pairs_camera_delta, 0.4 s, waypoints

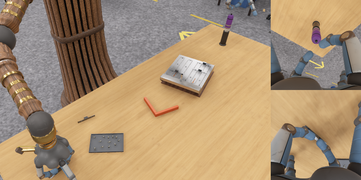R -303 316 925, -1 74 68, 66 -50 56, 11, tips 0 -15 163, 135 0 167, 0 15 163, -128 0 171. L 617 -515 1463, 0 74 68, -82 39 -42, 29, tips 0 24 163, 146 0 157, 0 -24 163, -146 0 158. Base. Camera 1630, 0 -74 -68

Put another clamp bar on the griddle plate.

R: position x=+5 y=-14 z=-6 rotation rx=+0.1 ry=+0.5 rz=+0.5 grip=-11 thumb thumb_x=+0 thumb_y=+3 thumb_z=-2 index index_x=+1 index_y=+0 index_z=-1 middle middle_x=+0 middle_y=-4 middle_z=-2 ring ring_x=+2 ring_y=+0 ring_z=+0 | L: position x=+0 y=+0 z=+0 grip=+1 thumb thumb_x=+0 thumb_y=+0 thumb_z=+0 index index_x=+0 index_y=+0 index_z=+0 middle middle_x=+0 middle_y=+0 middle_z=+0 ring ring_x=+0 ring_y=+0 ring_z=+0 | base forward=+0 left=+0 turn_left=+0.0
